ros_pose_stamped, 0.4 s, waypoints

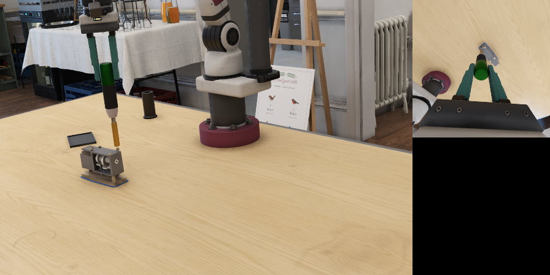R 379 16 264, 0 0 -100, 77 -64 0, 30. Camera 1064 1154 505, -62 -73 -30, -74 66 -9
pose: {position: {x: 0.3791, y: 0.0162, z: 0.2642}, orientation: {x: 0.906, y: 0.424, z: 0.002, w: 0.001}}
gripper: {position: 0.0304}

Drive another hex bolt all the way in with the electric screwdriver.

pose: {position: {x: 0.3783, y: 0.0162, z: 0.2604}, orientation: {x: 0.906, y: 0.424, z: 0.002, w: 0.001}}
gripper: {position: 0.0000}
